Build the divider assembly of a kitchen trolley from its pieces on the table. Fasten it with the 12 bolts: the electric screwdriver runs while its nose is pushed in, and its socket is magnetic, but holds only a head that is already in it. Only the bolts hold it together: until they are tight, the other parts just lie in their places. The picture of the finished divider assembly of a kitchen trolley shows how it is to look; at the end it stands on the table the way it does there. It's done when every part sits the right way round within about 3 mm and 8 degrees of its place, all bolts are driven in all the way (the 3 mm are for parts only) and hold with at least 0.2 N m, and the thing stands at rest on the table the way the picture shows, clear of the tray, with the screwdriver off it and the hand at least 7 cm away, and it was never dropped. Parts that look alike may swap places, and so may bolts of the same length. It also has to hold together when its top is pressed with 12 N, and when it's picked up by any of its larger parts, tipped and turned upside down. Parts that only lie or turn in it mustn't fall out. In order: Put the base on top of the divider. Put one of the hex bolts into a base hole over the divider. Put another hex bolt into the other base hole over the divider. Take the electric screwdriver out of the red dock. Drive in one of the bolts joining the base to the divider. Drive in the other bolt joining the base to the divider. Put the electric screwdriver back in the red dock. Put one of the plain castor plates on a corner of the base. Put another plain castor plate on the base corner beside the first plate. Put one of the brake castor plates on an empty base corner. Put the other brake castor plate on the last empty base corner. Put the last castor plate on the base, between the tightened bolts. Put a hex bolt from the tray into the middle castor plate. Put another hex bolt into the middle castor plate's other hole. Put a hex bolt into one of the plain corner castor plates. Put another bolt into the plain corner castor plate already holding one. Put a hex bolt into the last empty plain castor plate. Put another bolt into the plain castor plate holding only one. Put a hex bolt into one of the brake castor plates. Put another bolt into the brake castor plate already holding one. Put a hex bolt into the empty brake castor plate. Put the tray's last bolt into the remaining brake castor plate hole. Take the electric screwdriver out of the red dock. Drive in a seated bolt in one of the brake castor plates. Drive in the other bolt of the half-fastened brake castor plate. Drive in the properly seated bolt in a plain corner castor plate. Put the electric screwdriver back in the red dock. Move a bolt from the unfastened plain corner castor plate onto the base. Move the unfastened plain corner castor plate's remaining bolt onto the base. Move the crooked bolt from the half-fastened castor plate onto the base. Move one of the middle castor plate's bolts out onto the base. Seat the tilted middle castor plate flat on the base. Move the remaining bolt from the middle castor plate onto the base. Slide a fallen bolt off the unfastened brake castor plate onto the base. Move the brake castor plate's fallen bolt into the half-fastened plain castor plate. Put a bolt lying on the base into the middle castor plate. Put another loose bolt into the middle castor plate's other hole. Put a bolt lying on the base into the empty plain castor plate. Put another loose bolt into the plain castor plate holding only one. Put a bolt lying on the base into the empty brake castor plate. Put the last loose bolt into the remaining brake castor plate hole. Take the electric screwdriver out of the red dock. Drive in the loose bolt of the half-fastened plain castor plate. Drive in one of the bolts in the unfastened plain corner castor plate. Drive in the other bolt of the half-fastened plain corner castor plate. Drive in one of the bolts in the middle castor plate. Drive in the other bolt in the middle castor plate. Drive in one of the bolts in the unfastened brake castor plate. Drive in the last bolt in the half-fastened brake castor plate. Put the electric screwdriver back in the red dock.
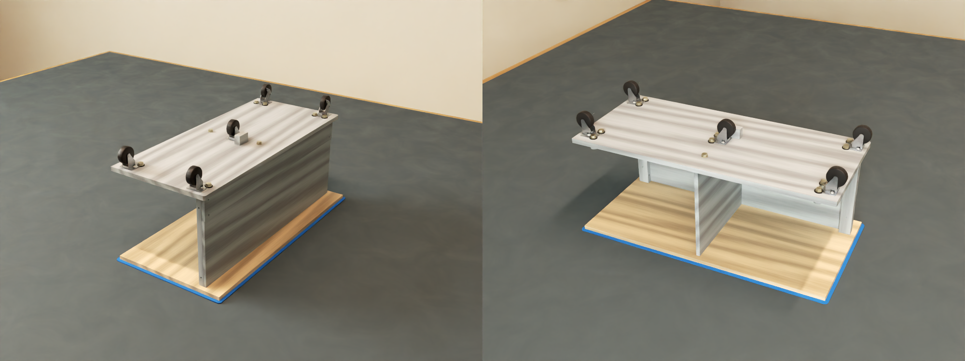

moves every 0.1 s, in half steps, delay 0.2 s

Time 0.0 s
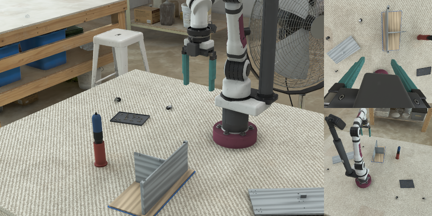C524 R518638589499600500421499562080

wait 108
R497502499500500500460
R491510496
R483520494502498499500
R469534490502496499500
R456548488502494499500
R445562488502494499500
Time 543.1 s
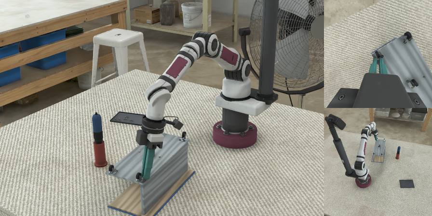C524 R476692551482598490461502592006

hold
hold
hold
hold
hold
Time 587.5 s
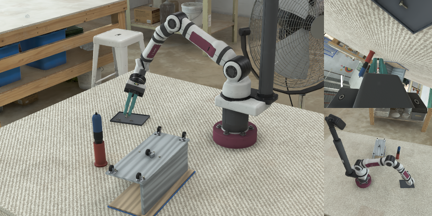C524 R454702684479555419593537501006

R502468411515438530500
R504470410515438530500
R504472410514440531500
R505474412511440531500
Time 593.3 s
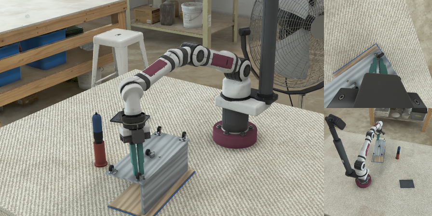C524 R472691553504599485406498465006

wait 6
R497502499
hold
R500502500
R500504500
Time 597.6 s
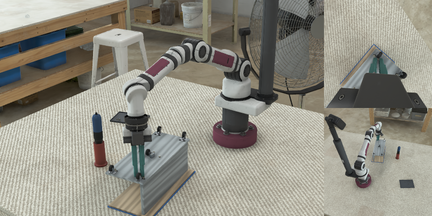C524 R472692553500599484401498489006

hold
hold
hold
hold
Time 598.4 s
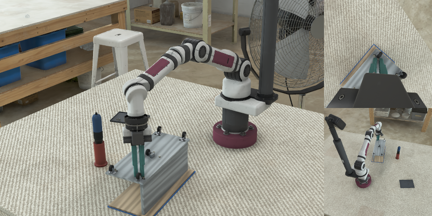C524 R472692553500599484401498489006

hold
hold
hold
hold
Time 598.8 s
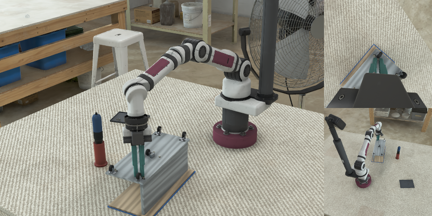C524 R472692553500599484401498489006

hold
hold
hold
hold
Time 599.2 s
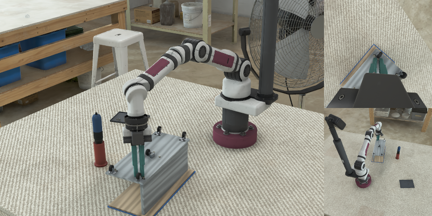C524 R472692553500599484401498489006

hold
hold
hold
hold
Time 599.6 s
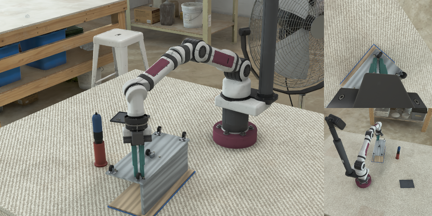C524 R472692553500599484401498489006

hold
hold
hold
hold
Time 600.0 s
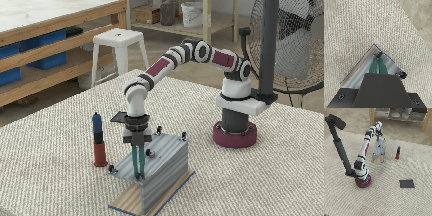C524 R472692553500599484401498489006

hold
hold
hold
hold
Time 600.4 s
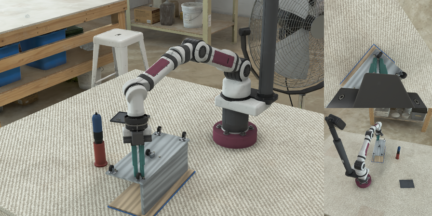C524 R472692553500599484401498489006

hold
hold
hold
hold
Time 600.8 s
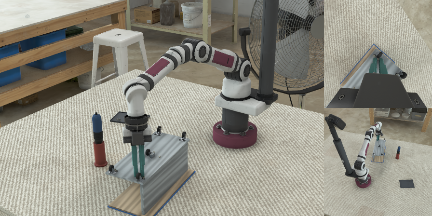C524 R472692553500599484401498489006

hold
hold
hold
hold
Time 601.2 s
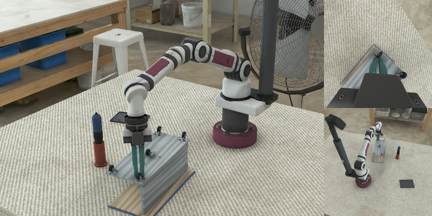C524 R472692553500599484401498489006

hold
hold
hold
hold
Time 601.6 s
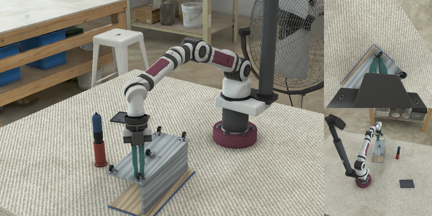C524 R472692553500599484401498489006

hold
hold
hold
hold
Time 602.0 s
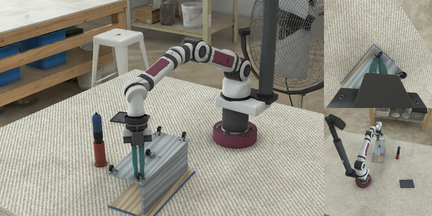C524 R472692553500599484401498489006

hold
hold
hold
hold
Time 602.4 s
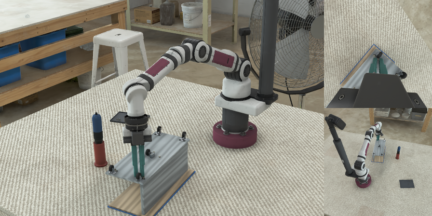C524 R472692553500599484401498489006

hold
hold
hold
hold
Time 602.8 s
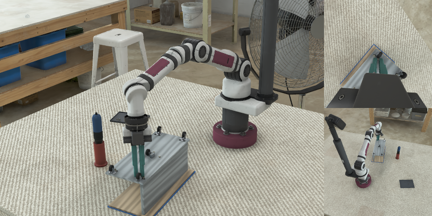C524 R472692553500599484401498489006

hold
hold
hold
hold
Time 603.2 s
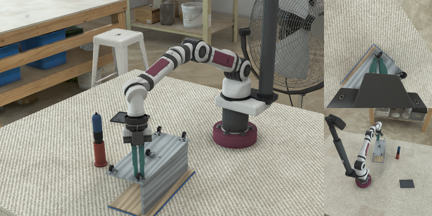C524 R472692553500599484401498489006

hold
hold
hold
hold
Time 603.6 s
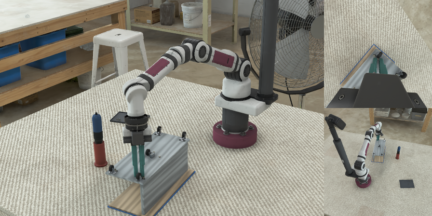C524 R472692553500599484401498489006

hold
hold
hold
hold
hold
